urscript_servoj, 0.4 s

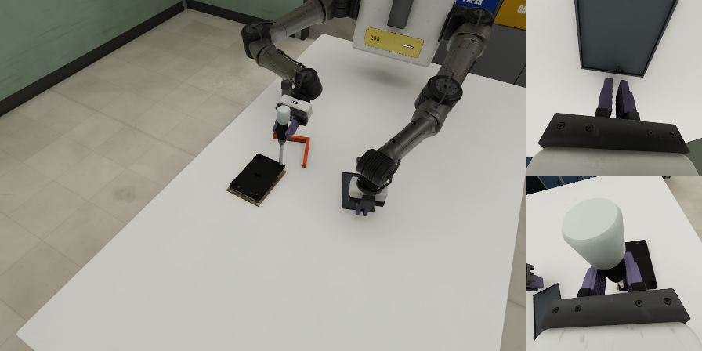R joints 77 35 -83 100 17 -69 77, 683 -143 173, 91 -2 -41, -2 -100 0, 31. L joints 80 2 -80 21 78 -84 38, 726 143 35, 0 0 -100, -33 95 0, 10. Torso joints 208. Base. Camera 1404 203 865, -58 -33 -74, -50 87 0
servoj([1.3466, 0.6045, -1.4407, 1.7474, 0.2908, -1.2025, 1.3519]) # right
rq_move(171) # right
servoj([1.3997, 0.0377, -1.3986, 0.3666, 1.3551, -1.4705, 0.6578]) # left
rq_move(228) # left
set_torso([0.208])
set_base([0.000, 0.000, 0.0000])

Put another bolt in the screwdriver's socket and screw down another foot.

servoj([1.3432, 0.6066, -1.4402, 1.7447, 0.2868, -1.1972, 1.3523]) # right
rq_move(254) # right
servoj([1.4006, 0.0333, -1.3983, 0.3574, 1.3553, -1.4695, 0.6530]) # left
set_base([0.000, 0.000, -0.0002])
